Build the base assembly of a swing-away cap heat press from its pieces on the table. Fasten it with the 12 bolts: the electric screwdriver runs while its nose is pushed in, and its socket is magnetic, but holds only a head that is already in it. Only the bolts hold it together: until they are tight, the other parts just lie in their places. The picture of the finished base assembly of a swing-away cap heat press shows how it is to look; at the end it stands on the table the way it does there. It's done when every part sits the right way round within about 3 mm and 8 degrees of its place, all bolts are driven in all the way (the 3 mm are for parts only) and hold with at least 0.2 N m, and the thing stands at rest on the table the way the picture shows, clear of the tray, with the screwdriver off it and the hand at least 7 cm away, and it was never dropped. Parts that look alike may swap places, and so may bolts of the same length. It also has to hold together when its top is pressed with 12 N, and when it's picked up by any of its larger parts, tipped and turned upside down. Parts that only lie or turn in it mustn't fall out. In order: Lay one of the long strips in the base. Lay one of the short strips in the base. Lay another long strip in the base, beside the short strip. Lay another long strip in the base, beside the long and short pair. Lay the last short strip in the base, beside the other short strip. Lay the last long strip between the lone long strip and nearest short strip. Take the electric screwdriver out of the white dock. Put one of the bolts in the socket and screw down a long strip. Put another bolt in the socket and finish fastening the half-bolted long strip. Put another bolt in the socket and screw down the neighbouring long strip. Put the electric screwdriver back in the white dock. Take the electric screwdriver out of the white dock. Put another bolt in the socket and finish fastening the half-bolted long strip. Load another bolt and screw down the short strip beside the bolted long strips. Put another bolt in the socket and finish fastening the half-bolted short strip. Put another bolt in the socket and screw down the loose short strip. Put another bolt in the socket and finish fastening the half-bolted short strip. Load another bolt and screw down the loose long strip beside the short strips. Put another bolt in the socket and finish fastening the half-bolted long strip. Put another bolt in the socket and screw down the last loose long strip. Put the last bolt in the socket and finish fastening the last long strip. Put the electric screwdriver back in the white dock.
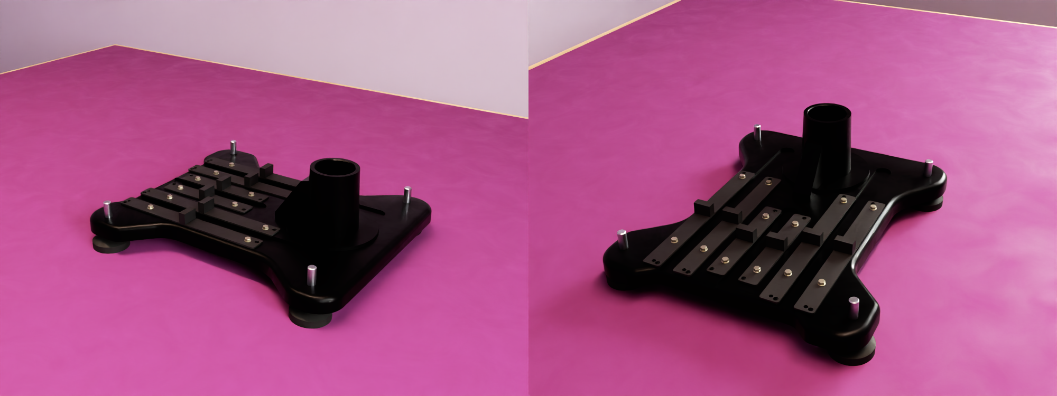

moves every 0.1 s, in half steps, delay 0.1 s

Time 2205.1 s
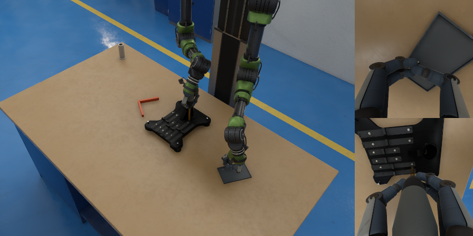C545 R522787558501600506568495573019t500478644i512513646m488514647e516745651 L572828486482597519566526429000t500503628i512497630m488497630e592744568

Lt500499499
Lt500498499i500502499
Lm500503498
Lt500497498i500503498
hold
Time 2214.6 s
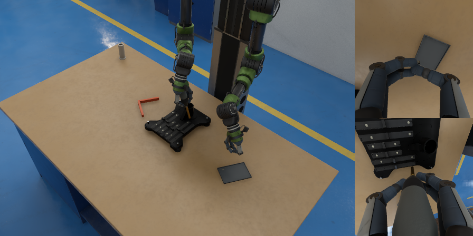C545 R515779553526596504566479572019t500478644i512513646m488514647e515744646 L576810498509599493550489414000t500503628i512497630m488497630e602744591

R468486478493502474500 L514464531477526481500
R468484474492504476500 L514468531481526482500
R470482468492504478500 L517474530483526481500
R477480461496504481500 L517480528483526481500
R487478453499502484500 L517486526486526479500
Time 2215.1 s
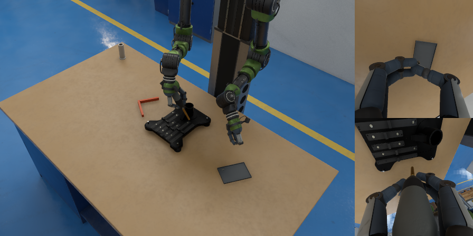C545 R508776546544590499562470572019t500478644i512513646m488514647e512744642 L580803504520595474529469409000t500503628i512497630m488497630e612740603

R502478445504502489500 L514486521486526479500
R517478440509500496500 L513488517486526479500
R532478437514500501500 L512486510484524479500
R541478433517498505500 L511484506482524478500m500504498
R546478431517500505500 L508478501480522478500
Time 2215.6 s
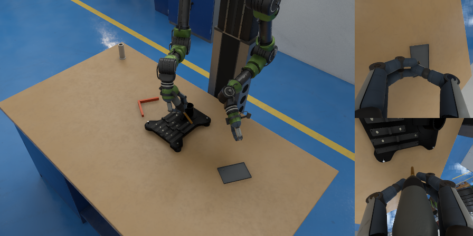C545 R511772533549587504561462570019t500478644i512513646m488514647e509740627 L583800507529587459505456410000t500503628i512497630m488497630e620736608

R546476427515500505500 L502476498480522478500
R545474425513500505500 L498476500480522478500m500503498
R541470422514502503500 L495480505480524478500
R535468423512502500500 L493486515482524476500
R529466422511504498500 L494492523484526477500
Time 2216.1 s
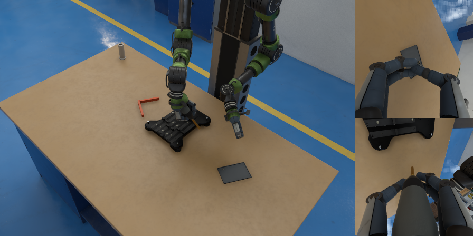C545 R520768518547587514562456565019t500478644i512513646m488514647e511731606 L583795506534575443484445418000t500503628i512497630m488497630e627734608

R524466427507504497500 L496502534486526475500
R521466433507504495500 L502512541489526473500
R518472446505504495500 L506522544491526472500
R516478458503504496500 L508526542491526470500
R515490472503504496500 L504528533490524468500
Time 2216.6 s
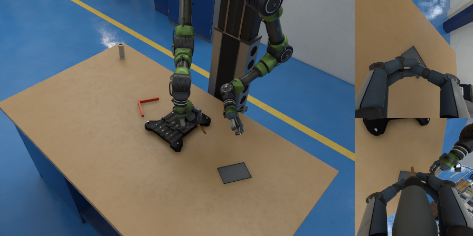C545 R526761501550584520562449560019t500478644i512513646m488514647e512717588 L583797513534561428454444431000t500503628i512497630m488497630e637731603

R515498485 L494526523488522467500
R515508495 L474524509484520468500
R514514501 L452520497481518470500
R513516505 L424512483477514471500
R511514506 L401504473476512475500
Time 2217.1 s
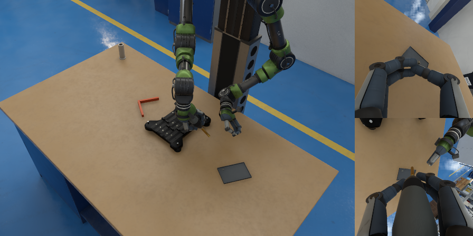C545 R529762498552583520562447558019t500478644i512513646m488514647e513712583 L578802516534543416431451446000t500503628i512497630m488497630e638733591

L390492467475508479500
L391484465477506483500
L402478467480504488500
L418476470483502491500
L435478475487502493500
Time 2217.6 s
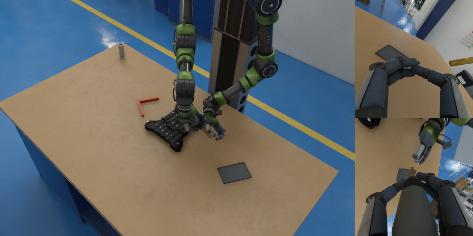C545 R530764498552583520562448558019t500478644i512513646m488514647e514713584 L557800508535524409422453458000t500503628i512497630m488497630e617742585

L451482480491502494500
L470488488494502497500
hold
hold
hold
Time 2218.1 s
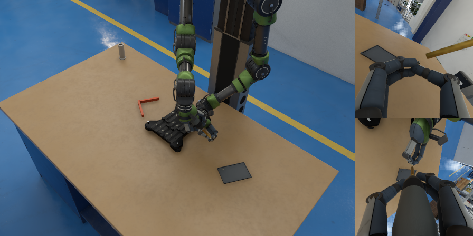C545 R531764498552583520562448558019t500478644i512513646m488514647e514713584 L547797504534516407420453462000t500503628i512497630m488497630e608744583

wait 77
Ri500484493
hold
hold
hold
hold
hold
hold
hold
Rm500480491
hold
hold
hold
hold
hold
hold
hold
hold
hold
hold
hold
hold
hold
hold
hold
hold
hold
hold
hold
hold
hold
hold
hold
hold
hold
hold
hold
hold
hold
hold
hold
hold
hold
hold
hold
hold
hold
hold
hold
hold
hold
hold
hold
hold
hold
hold
hold
hold
hold
hold
hold
hold
hold
hold
hold
hold
hold
hold
hold
hold
hold
hold
hold
hold
R499498504
R499502506
R500506508500498500500
R500506510
R500506510498498500500
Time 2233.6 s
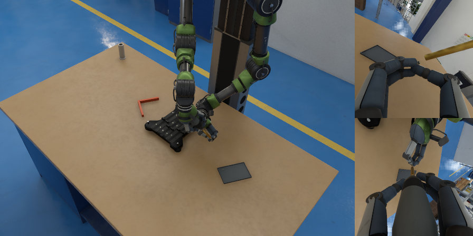C545 R531765499552583520562447559019t500478644i512513646m488514647e514713584 L547797504534516407420453462000t500503628i512497630m488497630e608744583

R500504510
R500504510
R500502510
R501502506
hold
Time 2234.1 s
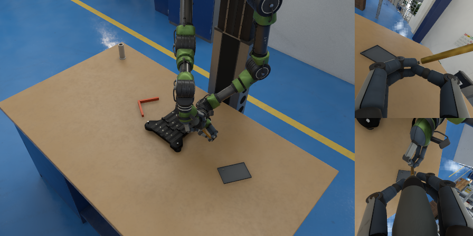C545 R531767500552583520561448559019t500478644i512513646m488514647e514715586 L547797504534516407420453462000t500503628i512497630m488497630e608744583

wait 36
R499496504
hold
R501496506
R501498504
R501500504
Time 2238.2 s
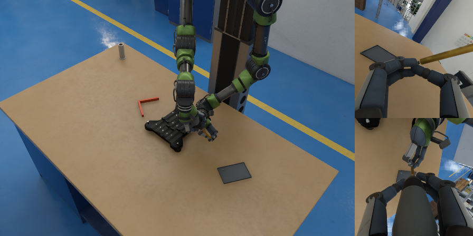C545 R531767500552583520561448559019t500478644i512513646m488514647e514715586 L547797504534516407420453462000t500503628i512497630m488497630e608744583

R501500504
R502498502502502500500
R502498502504508501500
R504498503507512503500
R503498505507514503500
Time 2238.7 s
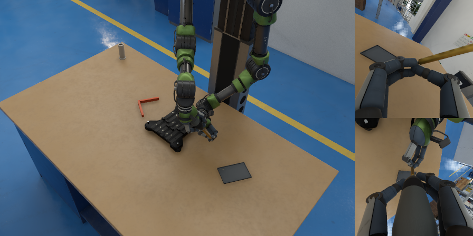C545 R531768500552583520563447557019t500478644i512513646m488514647e514715586 L547797504534516407420453462000t500503628i512497630m488497630e608744583

R501498506504508503500
R499498506498498500500
R497500504494490497500
R498500502493486497500
R500500502490484498500
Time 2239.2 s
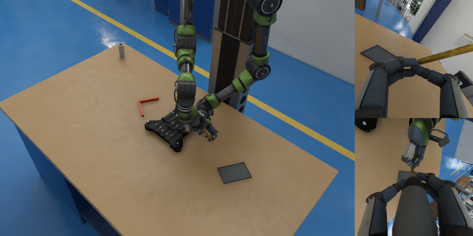C545 R531768500552583520564447556019t500478644i512513646m488514647e514715586 L547797504534516407420453462000t500503628i512497630m488497630e608744583

R502498502490482498500
R501498504492488499500
hold
R501500506502504500500
R501500504506510503500
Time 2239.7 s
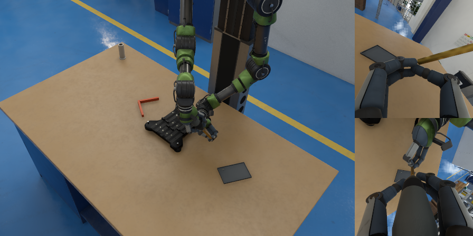C545 R532768500552583520558449564019t500478644i512513646m488514647e514716587 L547797504534516407420453462000t500503628i512497630m488497630e608744583

hold
R501498504
R499496504502502500500
hold
hold
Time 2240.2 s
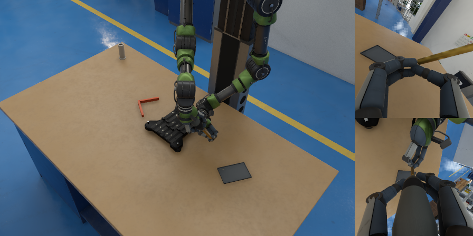C545 R532768500552583520561447559019t500478644i512513646m488514647e514716587 L547797504534516407420453462000t500503628i512497630m488497630e608744583

L500496502
hold
R501498504
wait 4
Lt500498500i500502499m500502499
Lt500499500i500501499
Lt500500501i500501500m500501500
Lt500502501i500501500
Li500501500m500501500
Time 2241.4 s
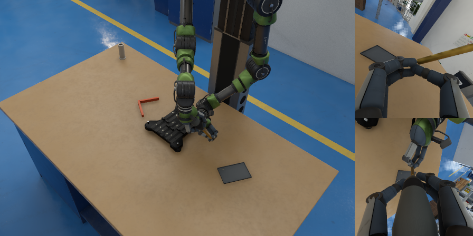C545 R532768500552583520561447559019t500478644i512513646m488514647e514716587 L547796504534516407420453462000t500502628i512496630m488496631e608744583

Li500500499m500500499
hold
hold
Li500501500
Lm500501500
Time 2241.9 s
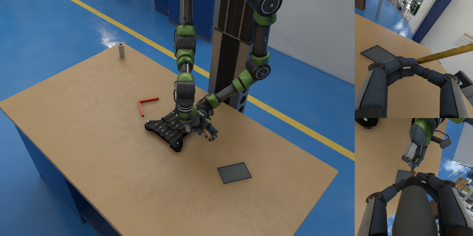C545 R532768501552583520561447559019t500478644i512513646m488514647e514716587 L547796504534516407420453462000t500503628i512496630m488495631e608744583

hold
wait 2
R499496504
R497494504
R496492501
R496490501
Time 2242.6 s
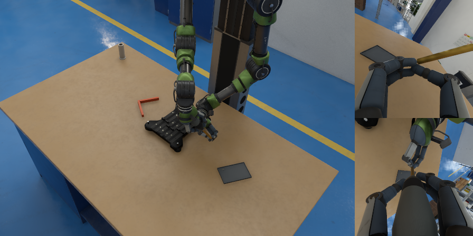C545 R531768500552583520561447559019t500478644i512513646m488514647e514716587 L547796504534516407420453462000t500504628i512496631m488495631e608744583

R494488501
R494484501
R492482500 Lm500503499
R492482500 Lm500501500
L499500504
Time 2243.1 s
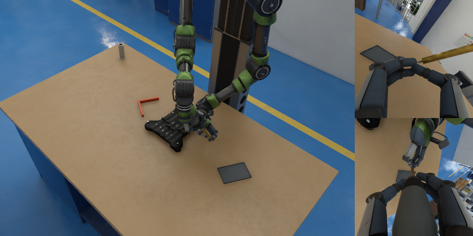C545 R530766500552583520561447559019t500478644i512513646m488514647e514715586 L547796504534516407420453462000t500504629i512497631m488496631e608744583

hold
hold
R499496504 Lm500500499
hold
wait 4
L502498502
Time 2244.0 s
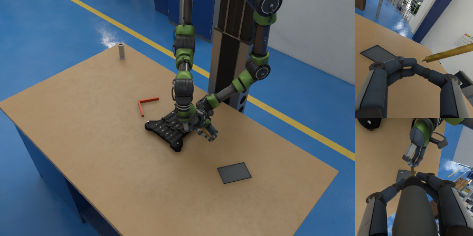C545 R530765500552583520561447559019t500478644i512513646m488514647e513715586 L547797504534516407420453462000t500504629i512497631m488496631e608744583

hold
hold
hold
hold
hold
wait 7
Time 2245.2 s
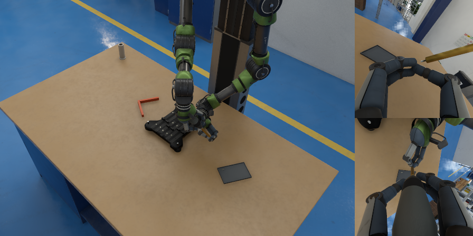C545 R530765500552583520561447559019t500478644i512513646m488514647e513715586 L547797504534516407420453462000t500504629i512497631m488496631e608744583

hold
hold
hold
hold
hold
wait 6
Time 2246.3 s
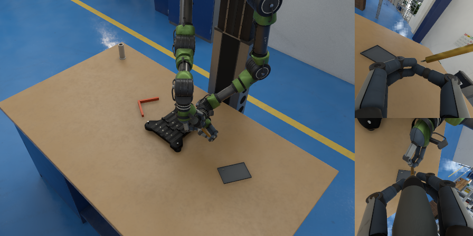C545 R530765500552583520561447559019t500478644i512513646m488514647e513715586 L547797504534516407420453462000t500504629i512497631m488496631e608744583

hold
hold
hold
hold
hold
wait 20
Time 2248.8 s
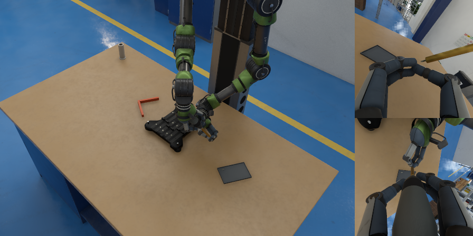C545 R530765500552583520561447559019t500478644i512513646m488514647e513715586 L547797504534516407420453462000t500504629i512497631m488496631e608744583

hold
hold
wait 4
R495492503 L503504505
R491486502498500500500 L509512508
R484482501 L513522515503502505500
